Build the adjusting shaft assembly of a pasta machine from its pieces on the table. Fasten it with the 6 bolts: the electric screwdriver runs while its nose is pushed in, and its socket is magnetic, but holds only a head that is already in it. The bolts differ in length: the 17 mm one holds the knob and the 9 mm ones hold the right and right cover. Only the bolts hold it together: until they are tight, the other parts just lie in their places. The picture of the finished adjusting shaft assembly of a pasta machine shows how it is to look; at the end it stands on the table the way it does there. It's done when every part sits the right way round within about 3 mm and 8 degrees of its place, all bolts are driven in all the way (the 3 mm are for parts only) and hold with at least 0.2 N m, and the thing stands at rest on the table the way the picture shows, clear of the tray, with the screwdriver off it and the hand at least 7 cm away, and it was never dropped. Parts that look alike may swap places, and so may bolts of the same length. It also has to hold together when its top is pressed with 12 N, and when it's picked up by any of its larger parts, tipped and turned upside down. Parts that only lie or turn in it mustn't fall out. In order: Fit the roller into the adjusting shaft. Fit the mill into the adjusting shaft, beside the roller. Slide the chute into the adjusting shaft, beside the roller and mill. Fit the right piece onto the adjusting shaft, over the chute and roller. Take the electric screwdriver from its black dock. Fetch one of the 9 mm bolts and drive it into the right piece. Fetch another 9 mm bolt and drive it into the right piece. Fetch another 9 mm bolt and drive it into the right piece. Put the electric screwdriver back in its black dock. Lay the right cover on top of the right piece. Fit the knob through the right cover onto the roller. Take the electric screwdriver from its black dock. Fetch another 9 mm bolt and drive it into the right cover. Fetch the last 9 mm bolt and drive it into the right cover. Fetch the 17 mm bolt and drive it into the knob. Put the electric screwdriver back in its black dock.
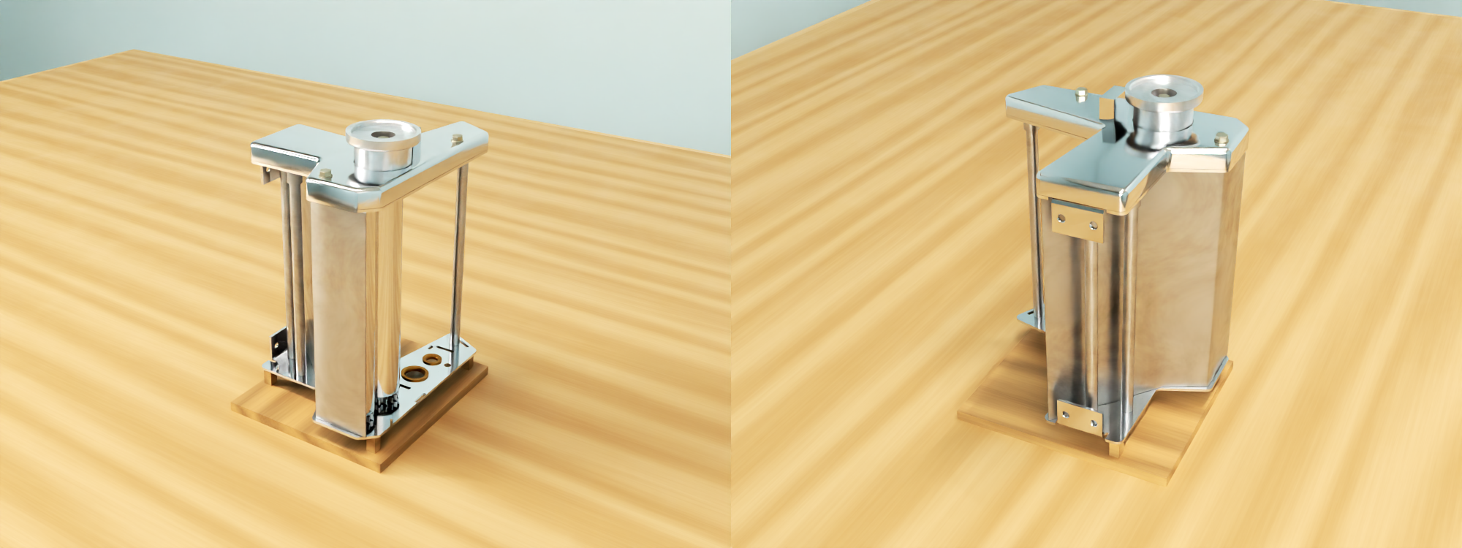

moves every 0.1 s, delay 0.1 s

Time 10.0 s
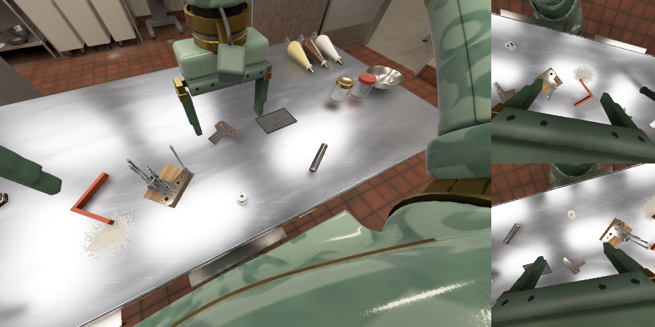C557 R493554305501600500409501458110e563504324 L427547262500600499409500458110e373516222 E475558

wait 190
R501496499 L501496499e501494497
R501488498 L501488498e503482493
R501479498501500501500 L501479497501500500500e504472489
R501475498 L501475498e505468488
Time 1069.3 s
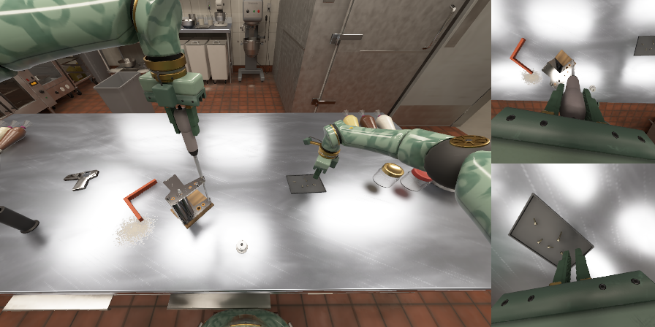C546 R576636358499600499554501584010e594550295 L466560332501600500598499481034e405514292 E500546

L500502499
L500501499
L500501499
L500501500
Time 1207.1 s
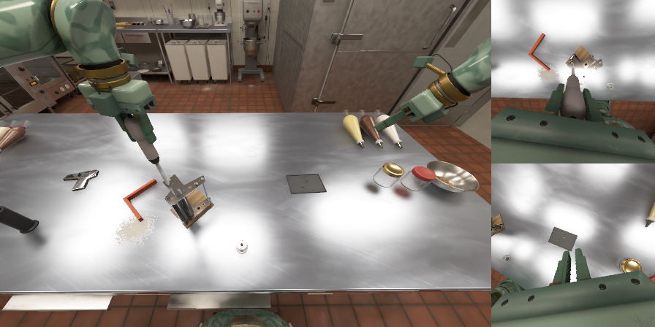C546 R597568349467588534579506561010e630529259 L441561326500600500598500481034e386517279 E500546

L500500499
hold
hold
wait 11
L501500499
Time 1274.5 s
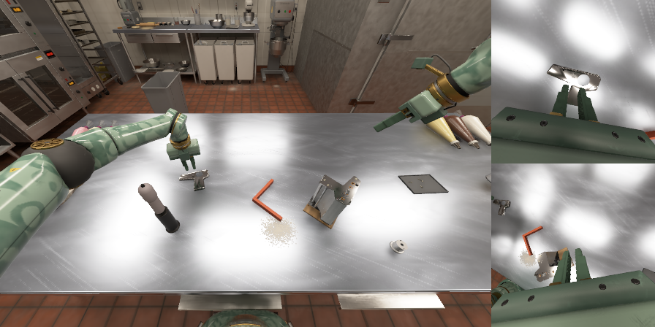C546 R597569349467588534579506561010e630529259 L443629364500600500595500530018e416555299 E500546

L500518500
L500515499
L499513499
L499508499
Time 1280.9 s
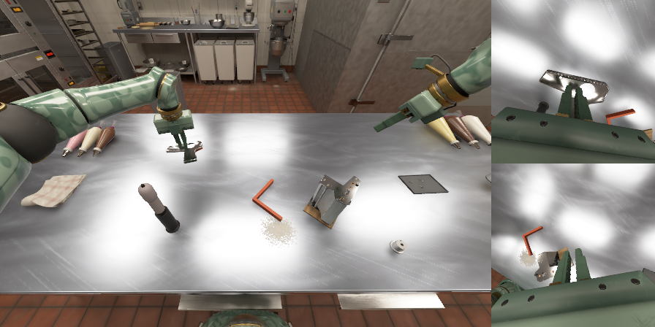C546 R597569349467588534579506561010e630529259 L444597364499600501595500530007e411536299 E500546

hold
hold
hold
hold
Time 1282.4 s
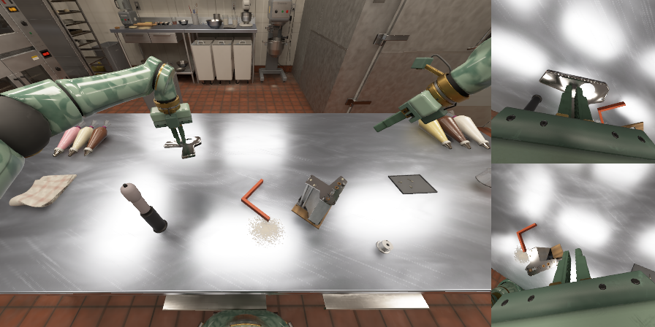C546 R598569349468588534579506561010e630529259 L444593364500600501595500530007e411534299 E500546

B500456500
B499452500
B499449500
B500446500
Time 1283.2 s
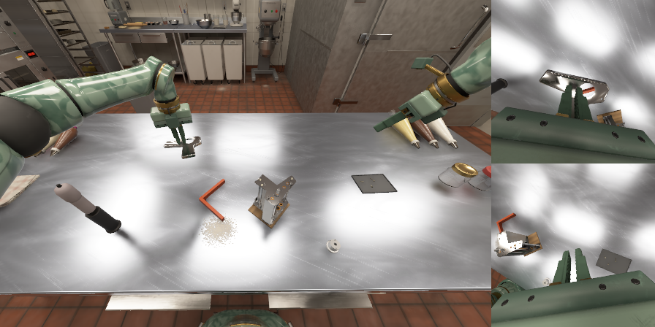C546 R598569349468588534579506561010e630529259 L444593364500600501595500530007e411534299 E500546

B499437499
B500436499
B500437500
B500437500
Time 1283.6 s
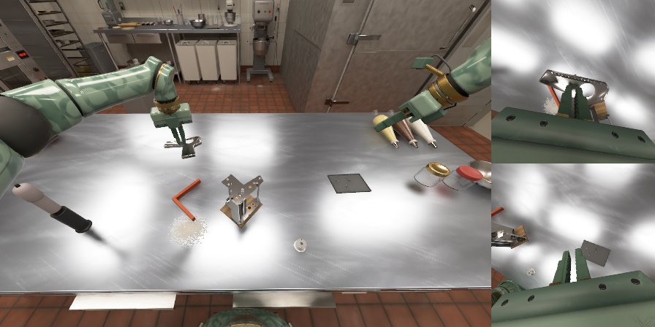C546 R597569349467588534579506561010e630529259 L444593364499600501595500530007e411534299 E500546

B500438499
B500438499
B499440500
B499442500
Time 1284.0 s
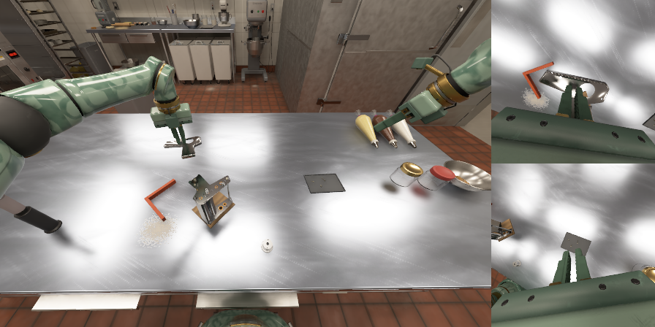C546 R598569349467588534579506561010e633529259 L444593364500600501595500530007e414534299 E500546

B500445500
B500448499
B500451499
B500454500
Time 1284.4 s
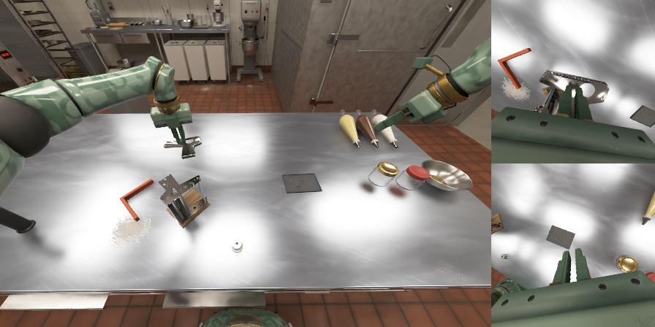C546 R597569349467588534579506561010e633529259 L444593364499600501595500530007e413534299 E500546

B500458500
B500462500
B500467500
B500471500
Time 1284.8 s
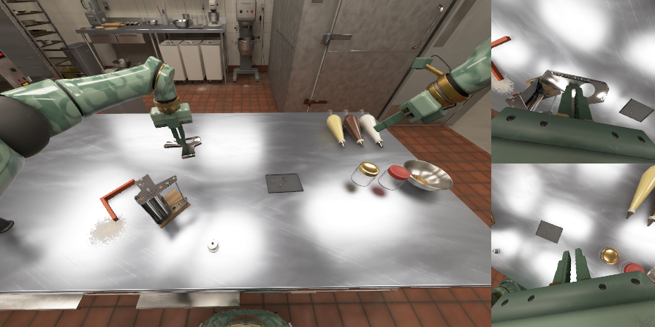C546 R597569349467588534579506561010e630529259 L444593364499600501595500530007e411534299 E500546

B500476499
B500481499
B499486500
B499491500
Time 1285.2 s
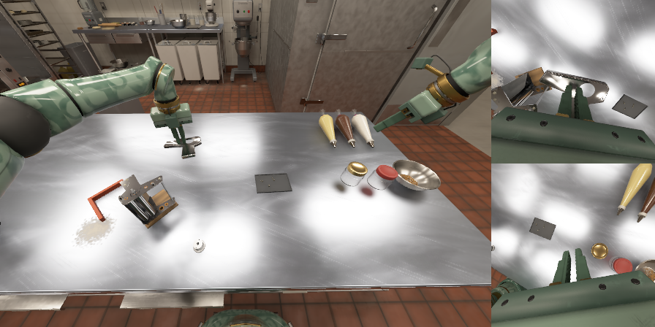C546 R597569349467588534579506561010e630529259 L444593364499600501595500530007e410534299 E500546

hold
hold
hold
hold
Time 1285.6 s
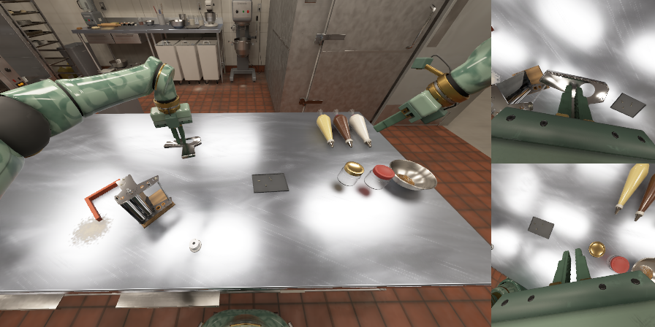C546 R597569349467588534579506561010e630529259 L444593364499600501595500530007e411534299 E500546

hold
hold
hold
hold
hold
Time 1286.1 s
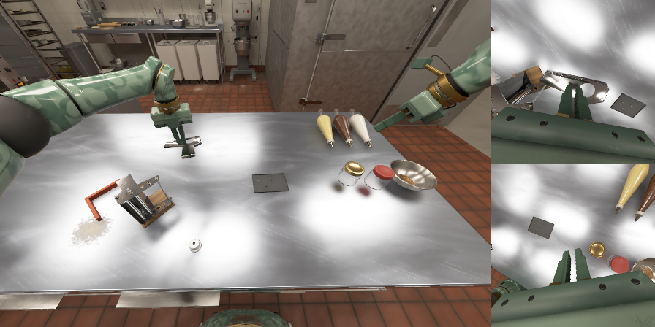C546 R597569349467588534579506561010e630529259 L444593364500600501595500530007e411534299 E500546

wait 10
L499499497500503500500
L497498495500508500500
L495498492500513500500
L494497490500517500500
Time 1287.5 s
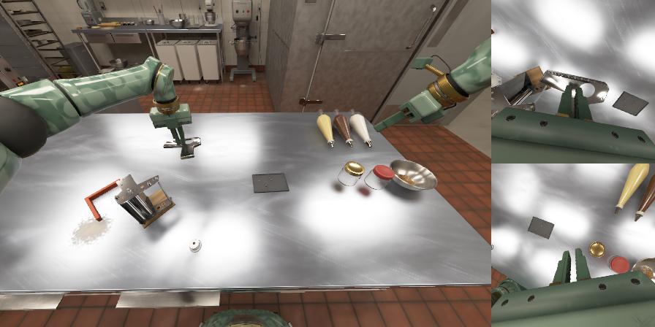C546 R597569349467588534579506561010e630529259 L443593363499600501597500525007e409534298 E500546

L493497489500518500500
L492497490499519500500
L493497490499519500500
L493497489500519500500
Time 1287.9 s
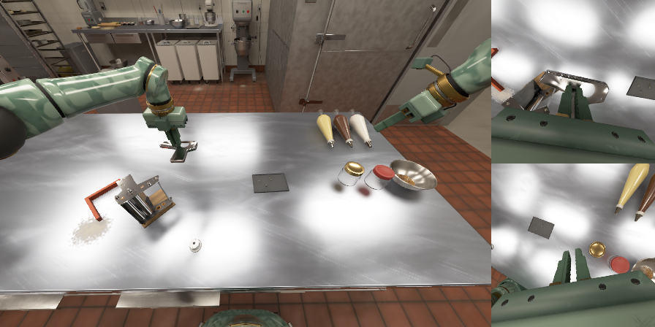C546 R597569349467588534579506561010e630529259 L441592360500600501600500503007e404532296 E500546

L493497489500519500500
L493496489499518500500
L493496489499518500500
L494497489500519500500
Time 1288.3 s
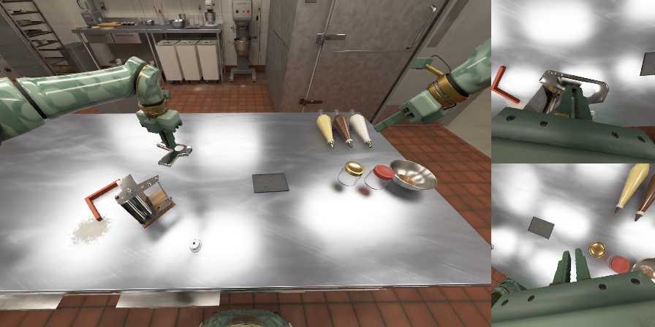C546 R597569349467588534579506561010e630529259 L438591355500600501596500471007e399531293 E500546

L493497489500519500500
L493497489499519500500
L493497489499519500500
L493497489500519500500
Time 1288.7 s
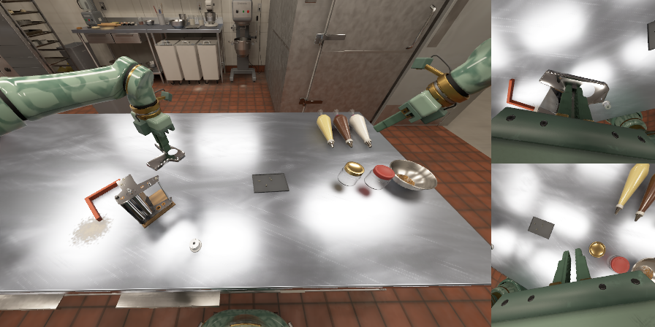C546 R597569349467588534579506561010e630529259 L435590350500600500584500446007e394529290 E500546

L493496489500519500500
L493496489500518500500
L493497489499518500500
L493497489499519500500
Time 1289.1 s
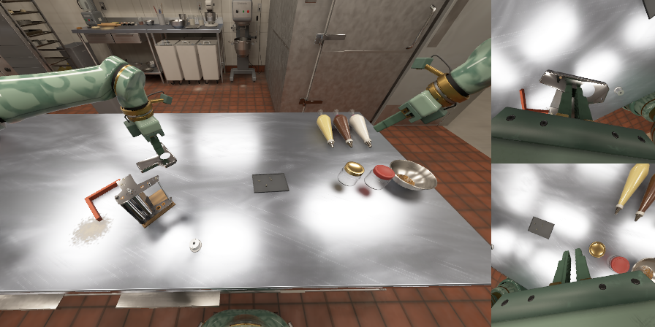C546 R597569349467588534579506561010e630529259 L432589346500600501566500425007e390528286 E500546

L494497489500519500500
L493497490500519500500
L493497490500519501500
L492497489500519501500
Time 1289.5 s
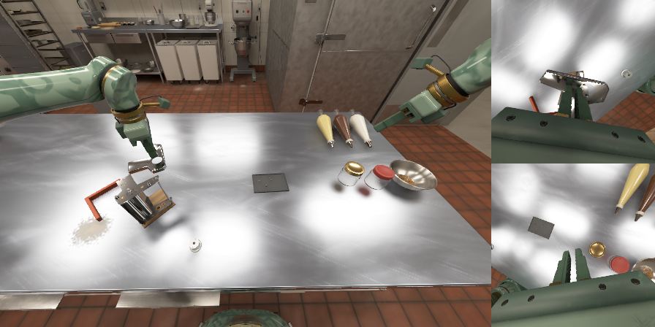C546 R597569349467588534579506561010e630529259 L429588341500600500542500409007e386527282 E500546

L493497489499519500500
L493497489499518500500
L493497490500518500500
L493497490500519500500
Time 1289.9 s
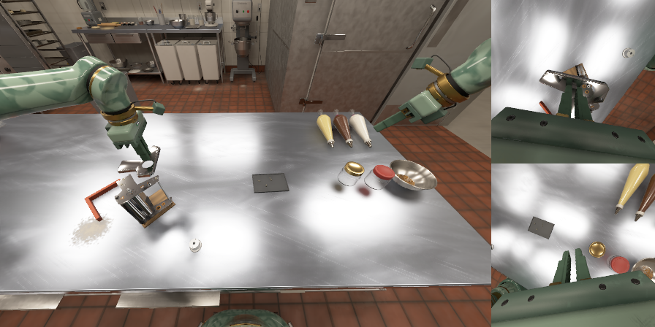C546 R597569349467588534579506561010e630529259 L426587337500600500518500402007e383525279 E500546

L493497489499519500500
L494497489499519500500
L494497489500519500500
L493497488500519500500
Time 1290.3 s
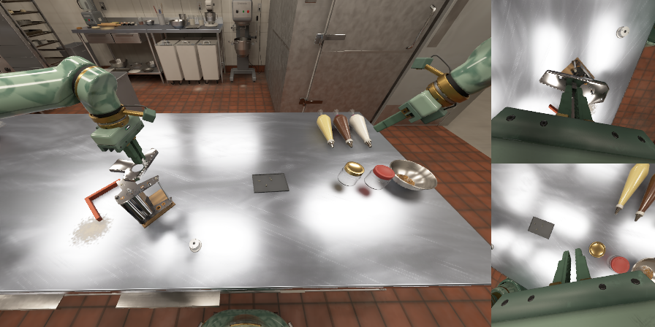C546 R597569349467588534579506561010e630529259 L423586332500600500487500401007e379525275 E500546

L493497489500518500500
L493497489499518500500
L493497489499519500500
L493497490500519500500
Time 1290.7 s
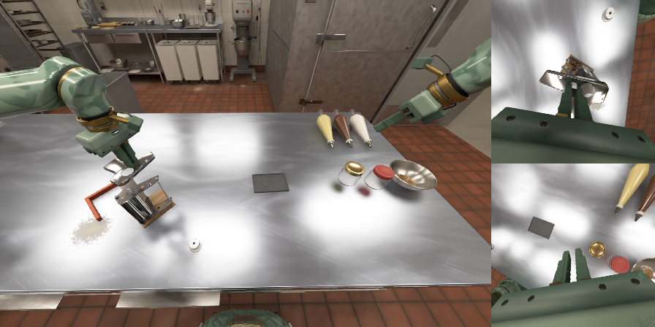C546 R597569349467588534579506561010e630529259 L420585328500600500464500407007e376524270 E500546

L494503490500517501500
L494512491500515501500
L496521494500511500500
L498527497
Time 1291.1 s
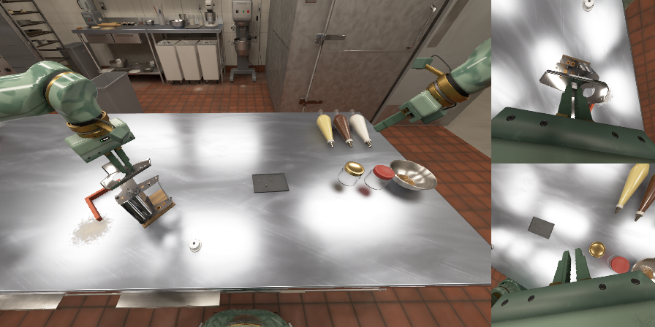C546 R597569349467588534579506561010e630529259 L417587324500600500438500421007e374525266 E500546

L499521499
hold
hold
hold
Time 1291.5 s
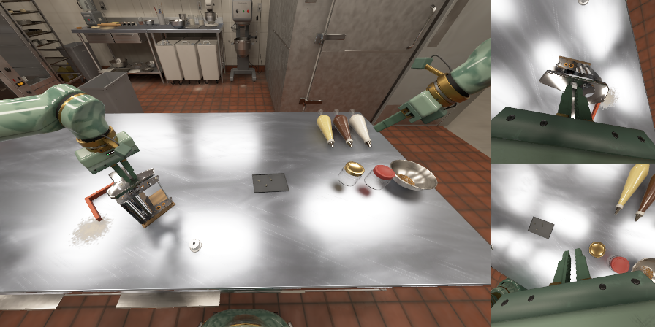C546 R597569349467588534579506561010e630529259 L416595323500600499435500424007e373528266 E500546

hold
L500500500
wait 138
L500504500
L500509500
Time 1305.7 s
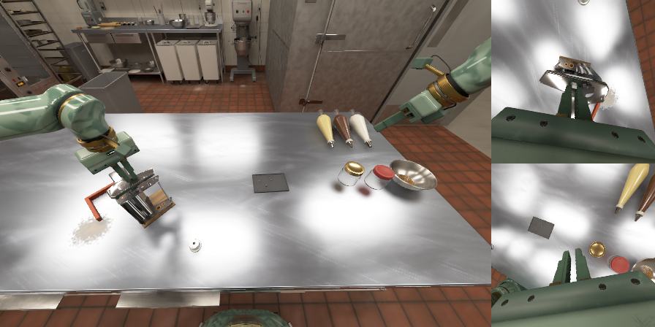C546 R597569349467588534579506561010e630529259 L416595323500600500435500424007e373528266 E500546

L500511500
L501509500
L501508500
L500506499
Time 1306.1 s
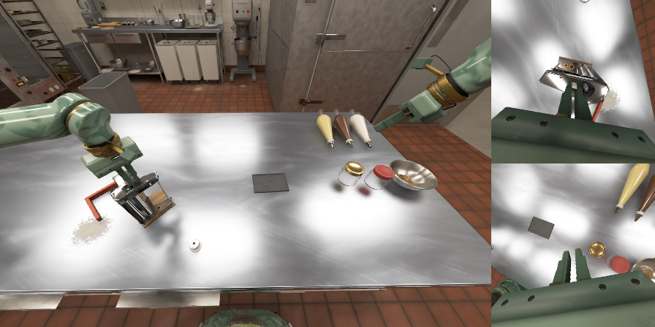C546 R597569349467588534579506561010e630529259 L417600323500600500435500424007e373530267 E500546

L499505499
L499504499
L500503500
L501502500
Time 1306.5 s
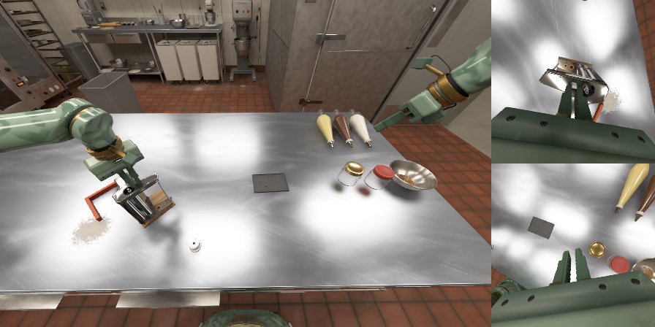C546 R597569349467588534579506561010e630529259 L416602323500600500435500424007e373531267 E500546

L500501500
hold
hold
hold
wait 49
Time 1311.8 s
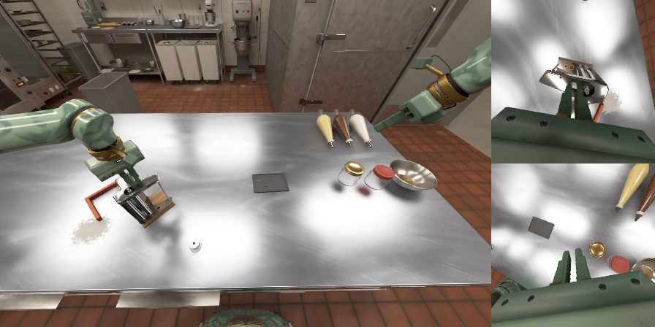C546 R597569349467588534579506561010e630529259 L416602323500600500435500424007e373531268 E500546

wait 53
L500500499
L500498499500500501500
L500495499
L500494500
L500494500499500500500
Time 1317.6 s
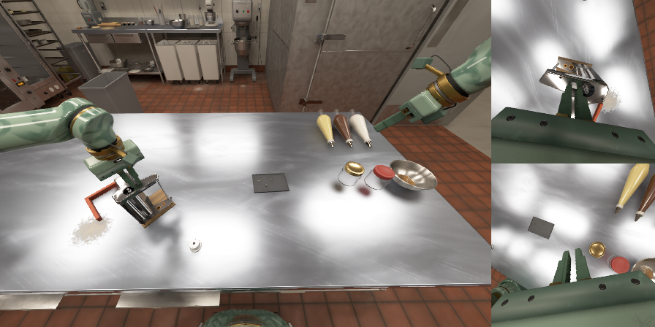C546 R597569349467588534579506561010e630529259 L416601323499600500435499424007e373531268 E500546

L500494500
L500495500500500500500
hold
hold
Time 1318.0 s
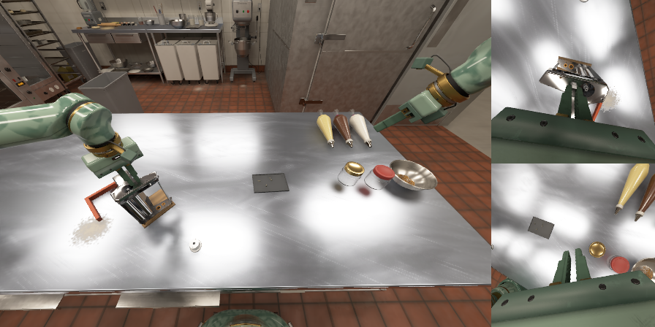C546 R597569349467588534579506561010e630529259 L416599323499600499435499424007e374530268 E500546

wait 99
L500500499
L500502499
L500503499
L500504499
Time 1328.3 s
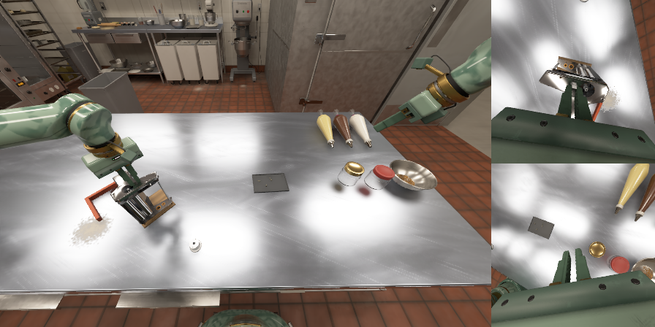C546 R597569349467588534579506561010e630529259 L416600323499600499435499424007e373530268 E500546

L501504499
L501504499
L500503500
L500502500
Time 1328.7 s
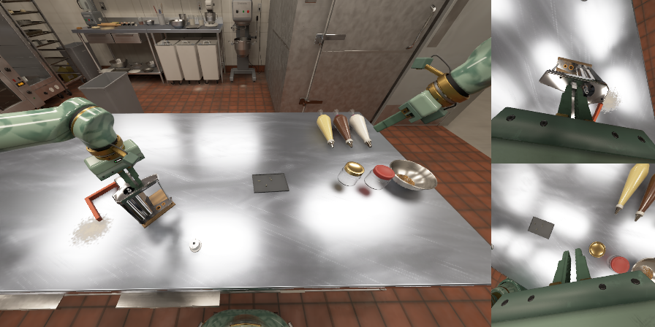C546 R597569349467588534579506561010e630529259 L417602323499600499435499424007e374531268 E500546

L500501500
L500501499
hold
L500501499500500500500
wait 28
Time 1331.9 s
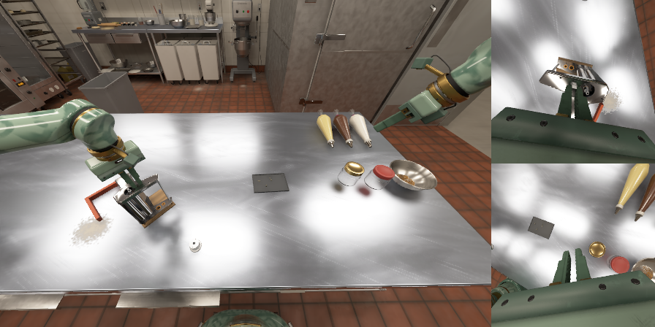C546 R597569349467588534579506561010e630529259 L417602323500600499435499424007e373531268 E500546

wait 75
L499501500500500500515
L499501500500500500506
hold
hold
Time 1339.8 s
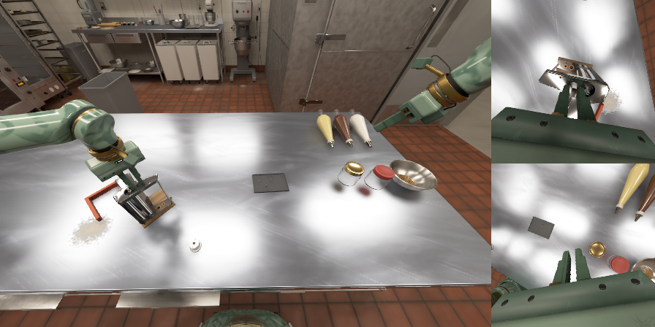C546 R597569349467588534579506561010e630529259 L416603323500600499435499424015e373531268 E500546

L501496499
L501488499
L501477499
L500468499
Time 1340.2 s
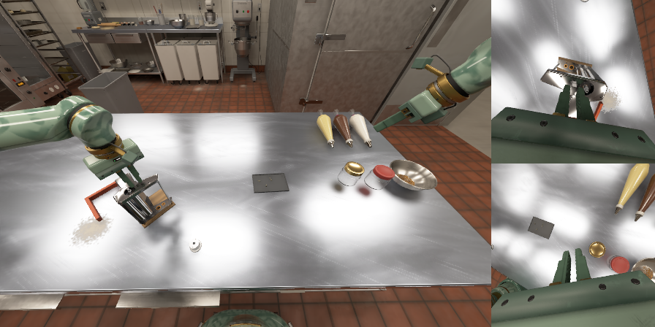C546 R597569349467588534579506561010e630529259 L417601323500600499435499424013e373531267 E500546

L500461499e500482496
L499455498
L499453498
L499461499
